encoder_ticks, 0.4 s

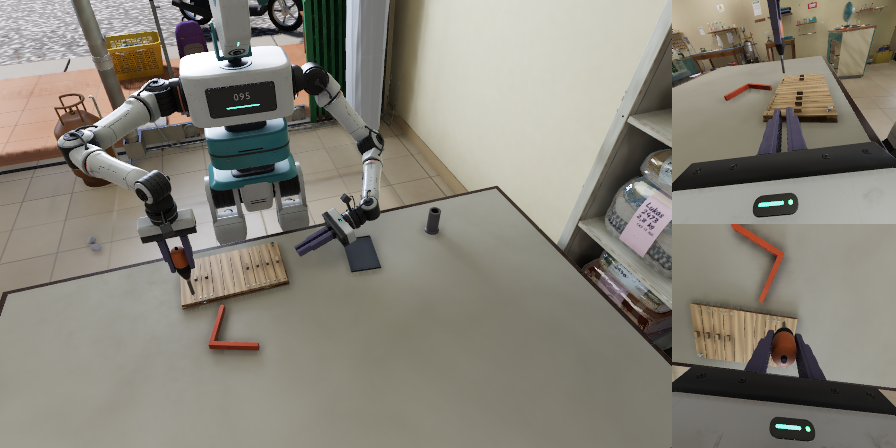R joints 89 42 -88 85 -91 91 -138, 526 -240 925, 0 0 -100, 3 -100 0, 37. L joints 11 39 -29 88 -61 54 -90, 454 89 822, 23 -94 -24, -97 -24 1, 9. Torso joints 360. Base. Camera 1398 -36 1761, -73 18 -66, 26 97 -2
3055,2523,1047,3017,1012,3082,474,37,2175,2487,1722,3051,1350,2667,1019,9,360,0,0,2048

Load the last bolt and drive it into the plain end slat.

3052,2523,1046,3017,1008,3079,473,28,2174,2487,1722,3051,1350,2667,1019,10,360,0,0,2048
